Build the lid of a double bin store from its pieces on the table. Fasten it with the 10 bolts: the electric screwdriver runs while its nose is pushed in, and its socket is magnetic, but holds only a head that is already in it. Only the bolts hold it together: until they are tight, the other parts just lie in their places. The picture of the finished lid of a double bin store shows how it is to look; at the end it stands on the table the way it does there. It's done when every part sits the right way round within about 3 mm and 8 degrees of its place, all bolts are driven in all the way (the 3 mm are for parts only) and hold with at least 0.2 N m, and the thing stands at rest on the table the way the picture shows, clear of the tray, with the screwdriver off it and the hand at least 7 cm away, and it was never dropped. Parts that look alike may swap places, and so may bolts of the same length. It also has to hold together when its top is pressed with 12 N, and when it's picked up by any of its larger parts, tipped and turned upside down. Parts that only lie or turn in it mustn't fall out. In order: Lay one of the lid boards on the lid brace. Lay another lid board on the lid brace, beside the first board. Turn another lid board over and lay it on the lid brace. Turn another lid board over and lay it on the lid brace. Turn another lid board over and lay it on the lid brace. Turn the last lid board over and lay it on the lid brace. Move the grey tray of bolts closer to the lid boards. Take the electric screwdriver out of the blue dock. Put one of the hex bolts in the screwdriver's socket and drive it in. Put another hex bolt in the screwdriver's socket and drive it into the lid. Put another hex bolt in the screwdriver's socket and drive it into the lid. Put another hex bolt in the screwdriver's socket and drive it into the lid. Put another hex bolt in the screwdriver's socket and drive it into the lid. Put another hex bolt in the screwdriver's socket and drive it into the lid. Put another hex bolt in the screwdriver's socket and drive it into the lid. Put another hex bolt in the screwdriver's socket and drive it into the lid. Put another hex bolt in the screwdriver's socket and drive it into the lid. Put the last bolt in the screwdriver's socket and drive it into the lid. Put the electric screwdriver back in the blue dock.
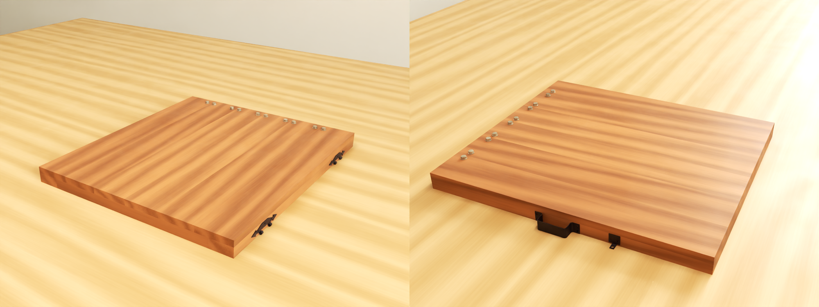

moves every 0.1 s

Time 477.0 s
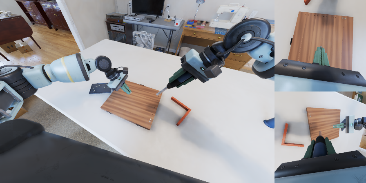C550 R538567320452587513416450521032e618530259 L492604337555582486457514411001e395553306 E514550

L550489479487489485500
L550489479488491486500
L547489481490493489500
L541489485492495491500e520506507
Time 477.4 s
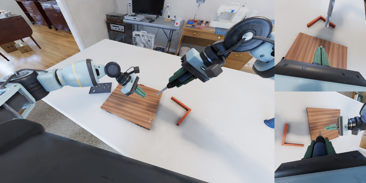C550 R538566320452587513416450521032e618530258 L514599328573566481471504404001e403558309 E514550

L532489489494496494500
L519489494
L509490497
L503494499
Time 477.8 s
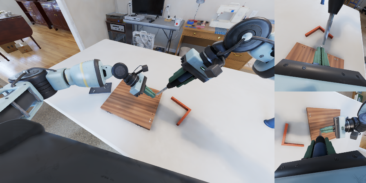C550 R538566320452587513416450521032e618530259 L523595325577561480475500403001e408558311 E514550

hold
hold
hold
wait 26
R500501501
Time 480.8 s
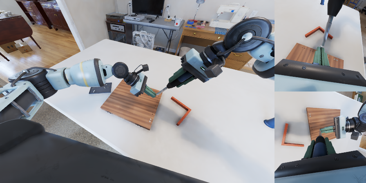C550 R538566320452587513416450521032e618530259 L523594325577561480475500403001e408557311 E514550

R499502503
R499503502
R499503500
R498502500
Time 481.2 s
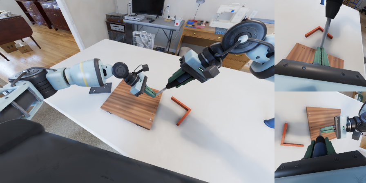C550 R538568321452587513416450521032e618531259 L523594325576561480475500403001e408557311 E514550

R498501501
L500499500500500499500
R500501501
hold
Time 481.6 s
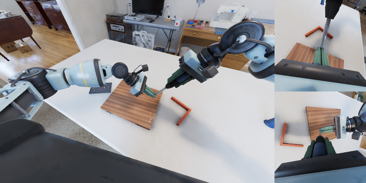C550 R538568321451586512416450521032e617531259 L523594325577561480475500403001e408558311 E514550

R501501500
R500501499
R499501498
R498502499
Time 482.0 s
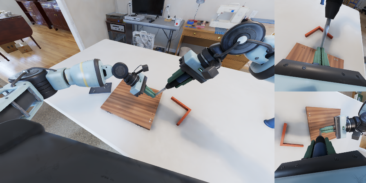C550 R538568321451586513416450521032e618531259 L523594325577561480475500403001e408558311 E514550

R497503501
R497504501
R497505501
R497505501
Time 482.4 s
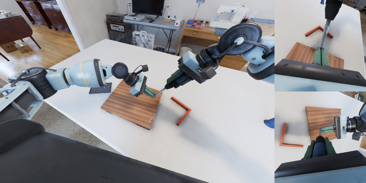C550 R537569321452587513416450521032e617532260 L523595325576562480475500403001e408558311 E514550

R498504500
L502496499
hold
R498502500
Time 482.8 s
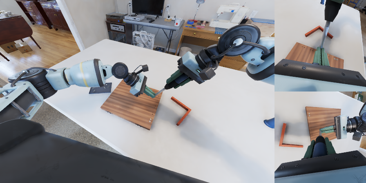C550 R537569321452587513416450521032e617532260 L523595325576562480475500403001e408558311 E514550

hold
R500500500
R501498500
R501498500
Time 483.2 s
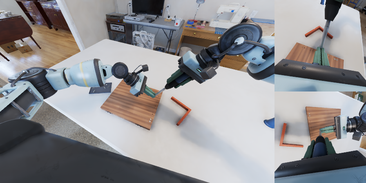C550 R537569321452587513416450521032e617532260 L523594325576561480475500403001e408558311 E514550

R501498500
hold
R500499500
hold
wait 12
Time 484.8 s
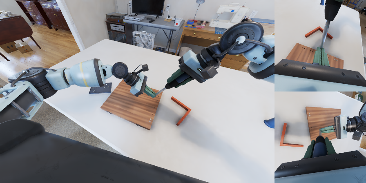C550 R537568321452587513416450521032e617532260 L523594325577561480475500403001e408558311 E514550

hold
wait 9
L500500500500500500515
L500500500500500500509
hold
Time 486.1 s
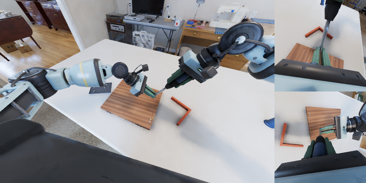C550 R537568321452587513416450521032e617532260 L523594325577561480475500403010e408558311 E514550

hold
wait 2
L497499500
L491494501
L486489502
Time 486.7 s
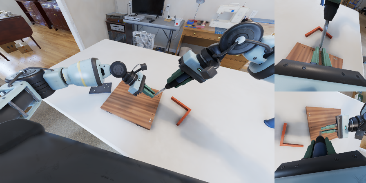C550 R537568321452587513416450521032e617532260 L521592325577561480475500403010e406557310 E514550

L486488503
R499499499500500499500 L490495503
R495500496499500497500 L495507503
R490504493498500493500 L500520504
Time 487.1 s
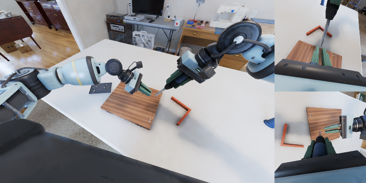C550 R536569320455588512414453522032e616531260 L517593326577561480475500403010e403557309 E514550

R485511490496500486500 L506530504
R481516488495500481500 L511533502
R481517487495500478500e463479524 L514529499
R482516487495500478500 L516523497501500501500e516508504
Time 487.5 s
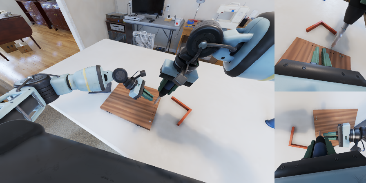C550 R528574314483598505405482524032e605522269 L522604326577561480475500403010e408562309 E514550

R482514487495500481500 L514515496
R484512491497500487500 L510506499
R491517494498500493500
R496510498 L501500500
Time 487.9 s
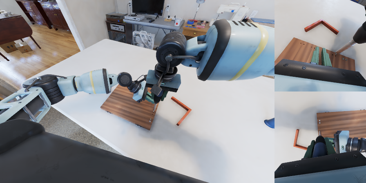C550 R522582311500600500403500525032e591519276 L526609326576562480475500403010e412565310 E514550

R499505499
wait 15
R500499500
hold
hold
R499500499
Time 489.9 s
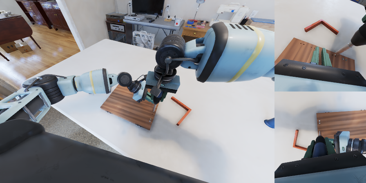C550 R522583311499600500403499525032e591520276 L526609326576562480475500403010e412565310 E514550

R498503496
R498505494
R499505495
R499504498
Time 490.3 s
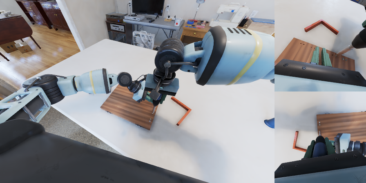C550 R522585309499600501403499525032e591521276 L526609326576562480475500403010e412565310 E514550

R500503500
R500501500
R499500499
hold
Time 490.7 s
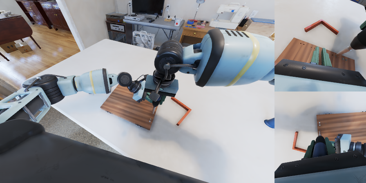C550 R521586309500600501403499525032e591521277 L526609326576562480475500403010e412565310 E514550

R501500499
R502499500
R500499502
R498499501
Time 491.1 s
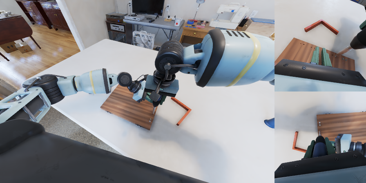C550 R522586310499600501403499525032e591522277 L526609326576562480475500403010e412565310 E514550

R498500498
R500500498
R502499500
R502499502
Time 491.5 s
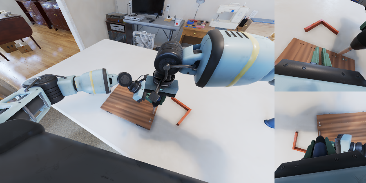C550 R522586309500600501403499525032e591522277 L526609326576562480475500403010e412565310 E514550

R499500501
R498500500
R499499499
R501500499
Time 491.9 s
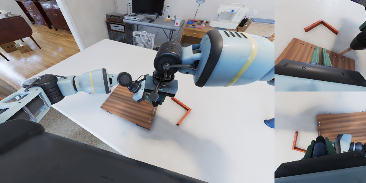C550 R521586309500600500403500525032e591522277 L526609326576562480475500403010e412565310 E514550

hold
R500501500
hold
hold
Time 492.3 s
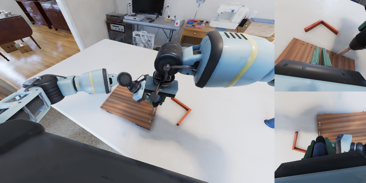C550 R521587309500600501403499525032e591522277 L526609326576562480475500403010e412565310 E514550

hold
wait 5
R499500500 L500503500
R500503500 L500509500
R500506500 L500512500
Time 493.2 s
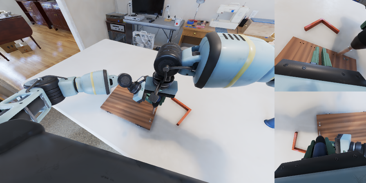C550 R521588309500600501403500525032e591522277 L526611326576562480475500403010e412566310 E514550

R500506500 L500511501
R500505500 L500508500
R500507500 L500506500
R500507500 L500504501
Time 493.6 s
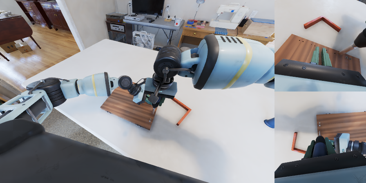C550 R521589310500600501403500525032e591523277 L526614326576561480475500403010e413568309 E514550

hold
R500506501
hold
R500506500
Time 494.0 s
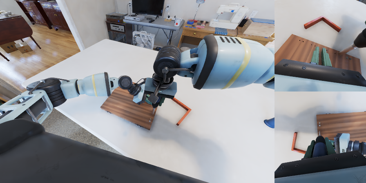C550 R521589310500600500403500525032e591524277 L526614326577561480475500403010e413568309 E514550

R500506500500500500500
hold
hold
hold
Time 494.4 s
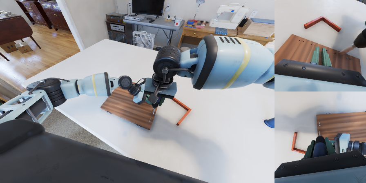C550 R521589310500600500403500525032e591524277 L526614326577561480475500403010e413568309 E514550

hold
hold
hold
hold
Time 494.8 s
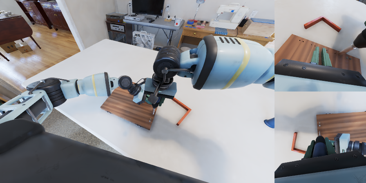C550 R521589310500600500403500525032e591524277 L526614326577561480475500403010e413568309 E514550

R500505500
hold
R500506500
hold
